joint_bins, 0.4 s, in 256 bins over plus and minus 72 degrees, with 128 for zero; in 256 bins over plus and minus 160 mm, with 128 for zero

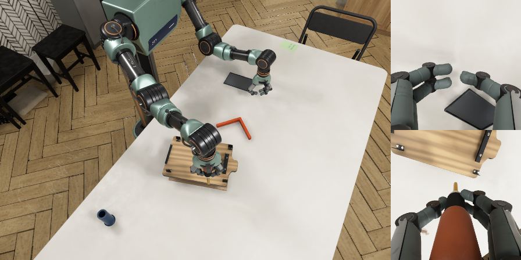R joints 69 25 43 12 -114 -58, 638 -470 250, 0 5 -100, 77 63 3, 19, tips 0 -20 145, 12 15 146, -12 16 146. L joints 36 -13 68 -10 -105 47, 594 136 41, 0 0 -100, -75 -67 0, 11, tips 0 15 130, 12 -13 131, -12 -13 131. Torso joints 671. Base. Camera 838 -795 1088, -33 45 -83, 85 52 -5

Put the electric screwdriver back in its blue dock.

117 146 133 142 128 129 7 128 129 127 128 128 128 128 128 128 128 128 128 128 128 128 21 128 128 128 128 128 128 128 128 128 128 128 128 128
